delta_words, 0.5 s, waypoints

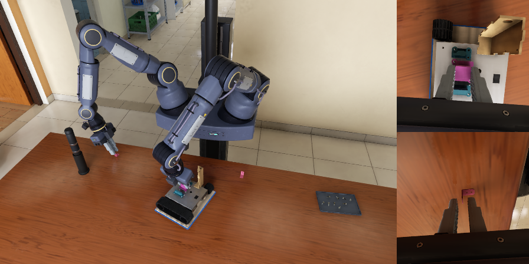R -402 879 970, 32 94 -11, 34 0 94, 14. L -68 829 724, 19 94 28, 84 -1 -55, 22. Base. Camera 915, -1 62 78, 100 1 0

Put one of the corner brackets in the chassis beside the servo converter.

R down 11 near 1 tipaway 0 close 14 L down 10 close 21
